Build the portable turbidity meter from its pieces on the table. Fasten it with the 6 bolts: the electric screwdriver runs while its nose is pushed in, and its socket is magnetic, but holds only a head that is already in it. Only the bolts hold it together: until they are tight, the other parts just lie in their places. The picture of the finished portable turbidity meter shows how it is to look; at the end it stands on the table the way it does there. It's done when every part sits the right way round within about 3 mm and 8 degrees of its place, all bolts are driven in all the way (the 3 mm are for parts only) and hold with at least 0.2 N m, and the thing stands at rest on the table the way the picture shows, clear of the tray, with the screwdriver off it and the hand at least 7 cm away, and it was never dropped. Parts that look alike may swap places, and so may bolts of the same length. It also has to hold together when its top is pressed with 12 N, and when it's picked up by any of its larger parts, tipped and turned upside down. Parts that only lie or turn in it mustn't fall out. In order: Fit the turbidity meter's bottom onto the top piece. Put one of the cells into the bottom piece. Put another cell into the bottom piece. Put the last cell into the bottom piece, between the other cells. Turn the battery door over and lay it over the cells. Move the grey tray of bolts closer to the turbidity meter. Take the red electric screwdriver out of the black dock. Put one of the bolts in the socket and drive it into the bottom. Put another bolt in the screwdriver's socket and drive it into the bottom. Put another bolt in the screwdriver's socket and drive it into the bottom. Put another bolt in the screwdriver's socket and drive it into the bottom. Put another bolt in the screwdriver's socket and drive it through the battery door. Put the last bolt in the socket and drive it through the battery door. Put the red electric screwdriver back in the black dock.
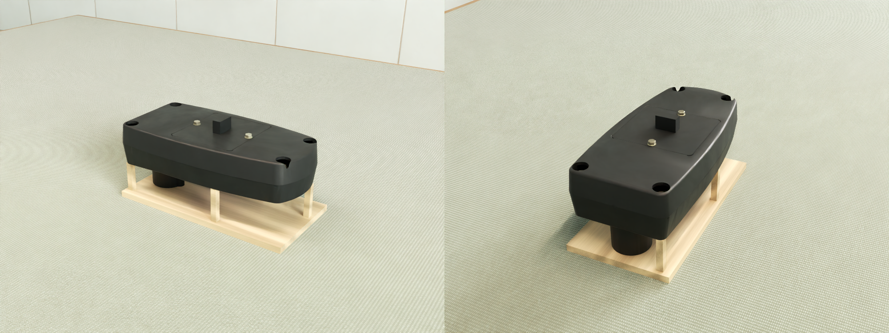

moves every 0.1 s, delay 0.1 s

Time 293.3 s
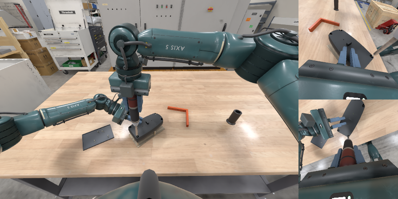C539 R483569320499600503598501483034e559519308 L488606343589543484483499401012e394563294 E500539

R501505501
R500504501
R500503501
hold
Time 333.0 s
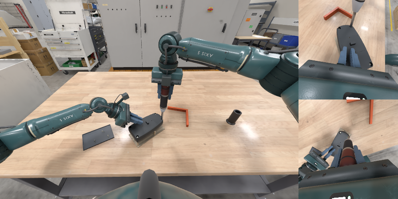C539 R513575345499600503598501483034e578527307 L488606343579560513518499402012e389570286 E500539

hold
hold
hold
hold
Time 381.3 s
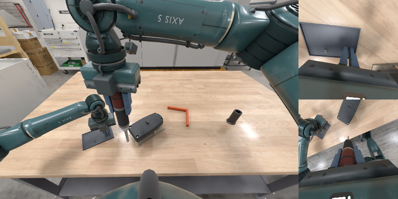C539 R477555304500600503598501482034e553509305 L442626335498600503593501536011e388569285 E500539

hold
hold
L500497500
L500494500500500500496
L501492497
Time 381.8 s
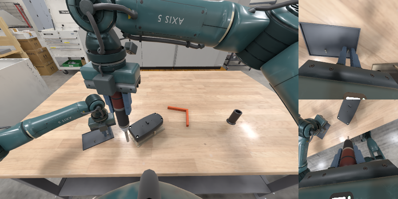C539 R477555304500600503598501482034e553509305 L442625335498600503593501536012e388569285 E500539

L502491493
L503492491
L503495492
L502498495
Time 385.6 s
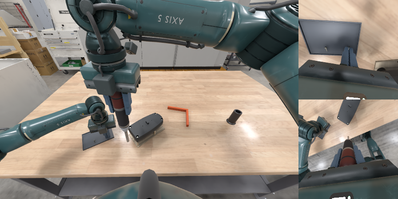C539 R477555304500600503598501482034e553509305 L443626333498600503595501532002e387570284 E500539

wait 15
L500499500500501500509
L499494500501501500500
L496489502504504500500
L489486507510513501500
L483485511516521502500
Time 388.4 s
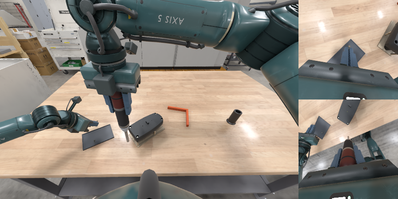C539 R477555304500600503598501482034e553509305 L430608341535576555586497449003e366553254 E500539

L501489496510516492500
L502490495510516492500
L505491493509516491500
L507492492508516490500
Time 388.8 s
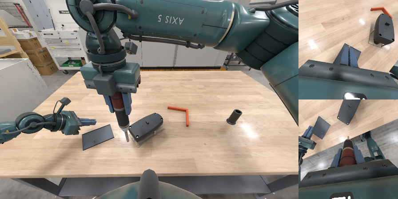C539 R477555304500600503598501482034e553509305 L430603339558560554569497428003e364548247 E500539

L508491491508516490500
L513490485509519487500e501511499
L522488477509525482500
L530488471509527479500
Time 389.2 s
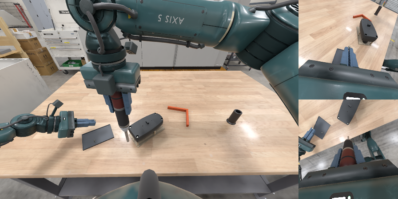C539 R477554304500600503598501482034e552509305 L434599335579543543549497413003e363549246 E500539

L535490468507524481500
L539495468505520484500
L541499470503515488500
L541501473501511491500
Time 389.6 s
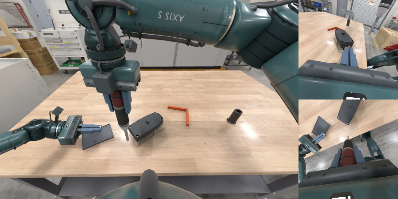C539 R477554304500600503598501482034e552508305 L449595322598515514515498401003e366559250 E500539

L541502475500508494500
L541504478500506496500
L540505481500503498500
L533504486500502499500
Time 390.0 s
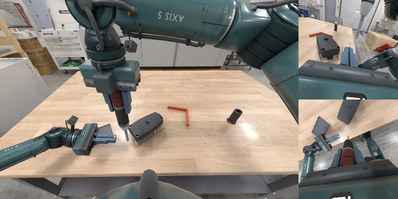C539 R477554304500600503598501482034e552509305 L467596311600504501501498400003e369568253 E500539

L522502491500501499500
L511501495
L504501497
hold
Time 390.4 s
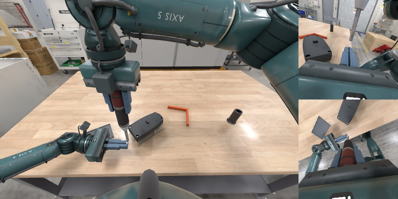C539 R477554304500600503598501482034e552509305 L477597306600503499500498400003e372573254 E500539

hold
hold
hold
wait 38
R499504499
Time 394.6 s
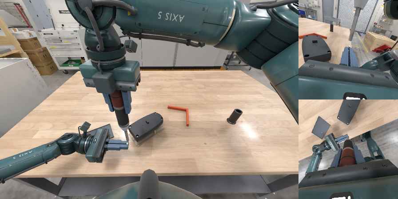C539 R477554304500600503598501482034e552509305 L477597306600503499500498400003e372573254 E500539

R497510498
R497511498
R499508499 L500499500
R500505500
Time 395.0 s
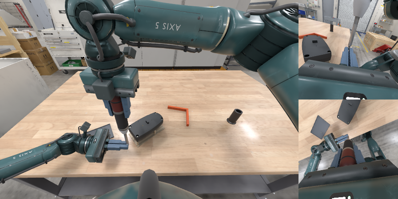C539 R476558303500600503598501482034e552510305 L477597306600503499500498400003e372573254 E500539

R500506500
R500506500
hold
hold
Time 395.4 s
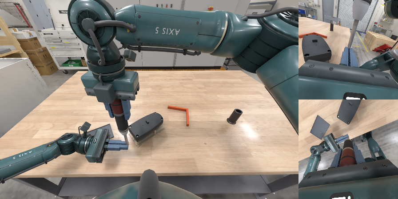C539 R476559303500600503598501483034e552511306 L477598306600504500500498400003e372573254 E500539

R500503500
hold
R500504500
L501498500500500499509
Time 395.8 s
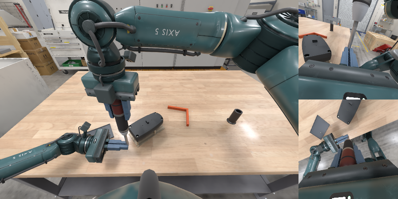C539 R476560303500600503598501483034e552511306 L477598306600504499499498400003e372573254 E500539

hold
hold
hold
R501503500
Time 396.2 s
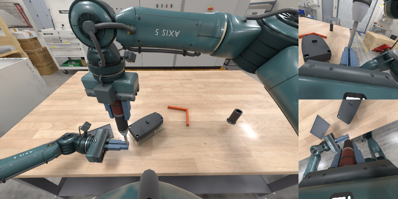C539 R475560303499600503598501483034e552511306 L477598306600504499499498400003e372573255 E500539

hold
L500498500
R500499500500500500500 L500500500500500500500
hold
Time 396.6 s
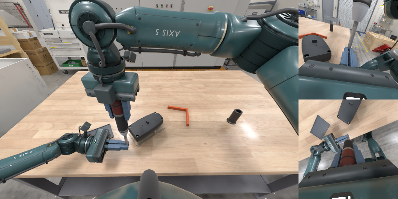C539 R475560303499600503598501483034e552511306 L477598306600504499499498400003e372573255 E500539

hold
hold
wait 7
R500500500 L500499500500500500514
R501498500 L500499500500500500509
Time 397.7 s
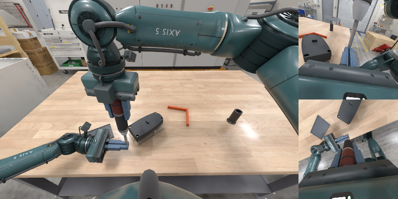C539 R475559303499600503598501483034e552511306 L477598306600504499499498400003e372573255 E500539

R501497500
R500497500
hold
hold
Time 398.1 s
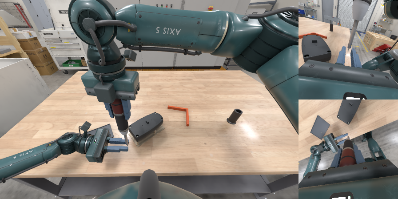C539 R476559303499600503598501483034e552511306 L477598306600504499499498400017e372573255 E500539

R500496500
R501491500
R503488504 L498500500
R509489514 L493500500
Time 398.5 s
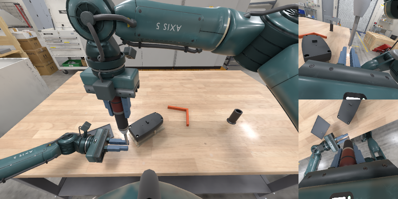C539 R476557303500600503598501483034e552510305 L477598306600503499499498400012e372573255 E500539

R515494525 L487499502500499502500
R520499535 L483498508500498506500
R522503539500500499500 L488498517500497512500
R524505541 L501500530499495519500
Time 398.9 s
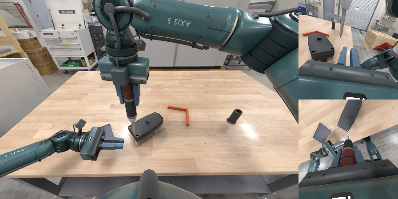C539 R483555315499600503598501483034e557511306 L472597309599510501501498400012e370569253 E500539

R524506541500500500500 L513501539498494522500
R523508540 L519502542498494523500
R522510538 L518504539498494522500
R521514534 L514506535498494521500
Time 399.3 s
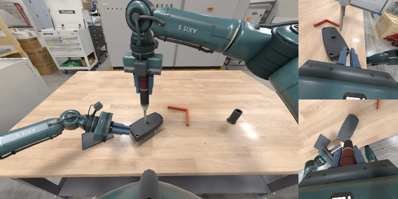C539 R493559333500600503598501483034e563516307 L478598325591541508510498401012e373564266 E500539

R518516528 L509509527498495518500
R511515516 L505510516498496512500
R504510506 L501511506499497506500
R500504501 L499510501
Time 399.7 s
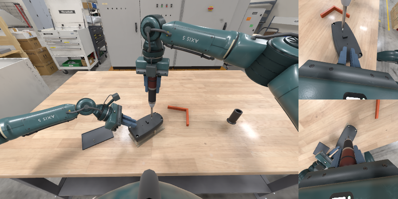C539 R500566343500600503598501483034e567521308 L481602334579561512517498401012e380560281 E500539

L499509500
R500498500 L500509500
L500507500
hold
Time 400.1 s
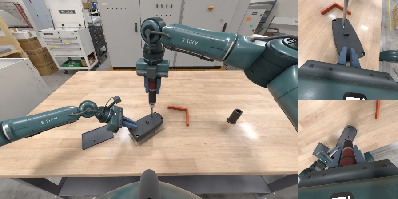C539 R500567343500600503598501483034e567521308 L481605335578561513518499402012e381561281 E500539

hold
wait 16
R500500500
R499502499
R499505498
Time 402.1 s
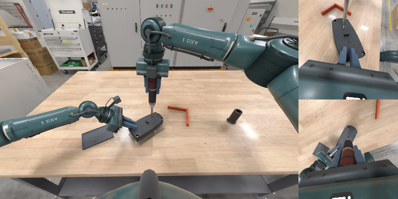C539 R500566343500600503598501483034e567521308 L481605335579560513518499402012e381561281 E500539

R499505498
R500504499
hold
hold
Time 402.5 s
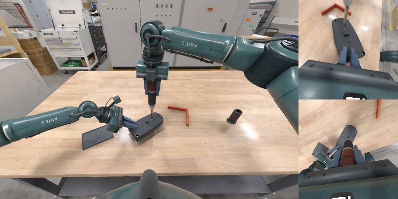C539 R500569342500600503598501483034e567522308 L481605335579560513518499402012e381561281 E500539

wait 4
R500500500
R500503500 L499506499
R500505500
R500506500 L499507498
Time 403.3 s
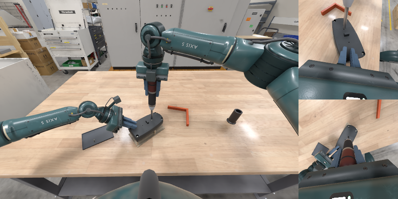C539 R500570342500600503598501483034e567523308 L481605335579560513518499402012e381561281 E500539

R500507500499500500500
R500507500
hold
L499508499
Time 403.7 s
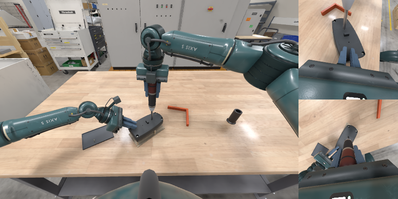C539 R500571342500600504598501482034e568524309 L481605335579560514518499402012e381561281 E500539

R500506500
hold
R500506501 L499507499
R500506501
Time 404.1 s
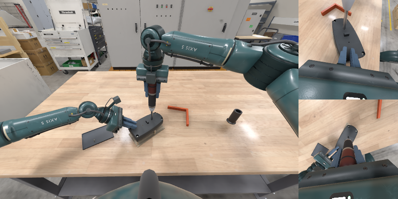C539 R500571342500600504598501482034e568524309 L481605335579560514518499402012e381562281 E500539

R499506500
L499508499
R500507500
hold
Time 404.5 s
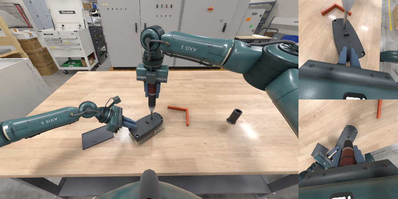C539 R500571343500600504598501482034e567524309 L481605335579560514518499402012e381562281 E500539

hold
hold
hold
hold
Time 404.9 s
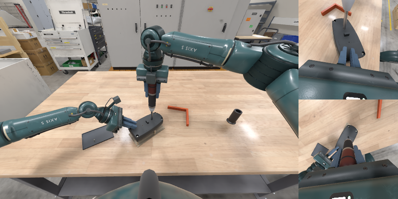C539 R500571343500600504598501482034e568524309 L481605335579560514518499402012e381562281 E500539

L499507499
R500507500
hold
hold
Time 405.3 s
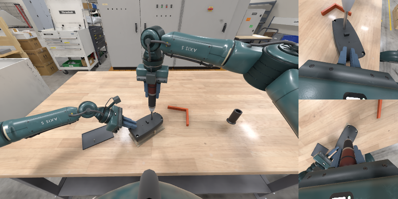C539 R500572343500600504598501482034e568524309 L481605335579560514518499402012e381561281 E500539

L500508499
hold
R500507500
hold
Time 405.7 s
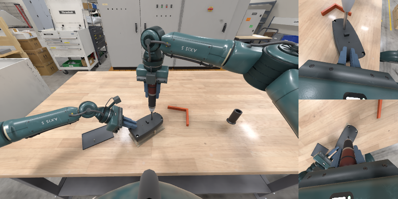C539 R500572343500600504598501482034e568524309 L481605335579560514518499402012e381562281 E500539

hold
R500507501
hold
R500507500
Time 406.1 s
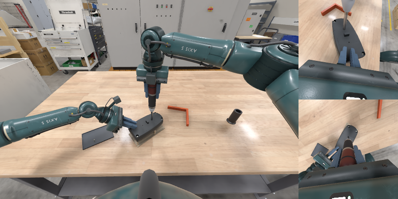C539 R500572343500600504598501482034e568524309 L481605335579560514518499402012e381562281 E500539

hold
hold
hold
R500507500
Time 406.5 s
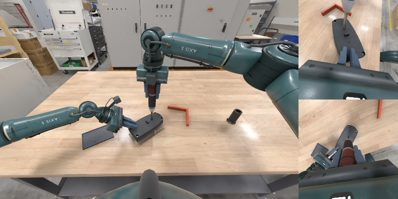C539 R500572343500600504598501482034e568524309 L481605335579560514518499402012e381562281 E500539

hold
hold
hold
hold
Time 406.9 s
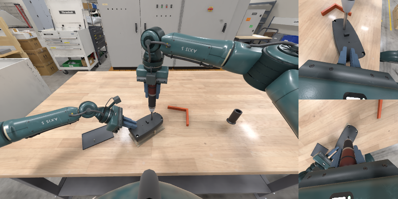C539 R500572343500600504598501483034e568524309 L481605335579560514518499402012e381562281 E500539

hold
Re499523504 Le509541486
hold
hold
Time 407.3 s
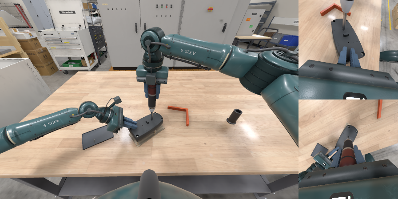C539 R500572342500600504598501482034e568528310 L482605335579560513517499401012e382567280 E500539

L498508499499500502500
hold
hold
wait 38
R500503500
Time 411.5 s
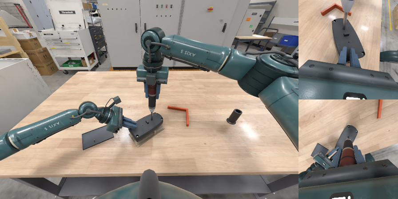C539 R500572343500600504598501482034e567529310 L481605335579560514518499402012e383572278 E500539

R500498501
R500489500
R500480500 L499507499
R496472493e496479497 L498503499
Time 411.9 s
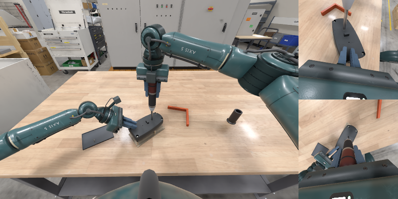C539 R500569342500600503598501482034e567528309 L481605335579560513518499402012e383572277 E500539

R490474485e496475495 L498498499499500502503
R485478476 L489491498496498503503
R481481468e493482496 L475486496491495504495
R478484463e491477494 L462489493485490505500
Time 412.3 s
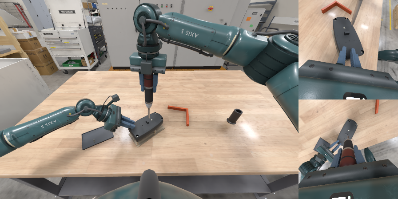C539 R495559334500600503598501482034e565520308 L478602334576563512520495402015e382570277 E500539

R477488462 L456495491480485508500
R477491462 L455500490477481510500
R477493461499500501500 L456504490476477512500
R478495462e484490496 L459507490476475513500
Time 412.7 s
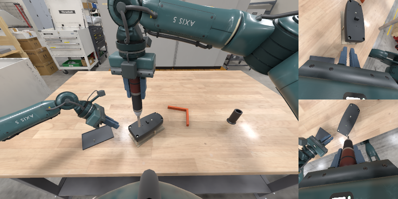C539 R485554318500600503598501482034e560512306 L459601331565576509545471416010e375561271 E500539

R479496465 L463509491478473514500
R484499474 L466510493480471514500
R491502485 L469512494482470514500
R496503493 L471513495484469515500
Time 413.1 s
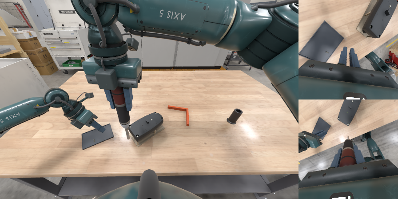C539 R477553305499600502598501482034e553509305 L442605327545589505580462454010e371556268 E500539

L474514495486468515500
L478515495489467515500
L482516495491466516500
L489520495493468515500
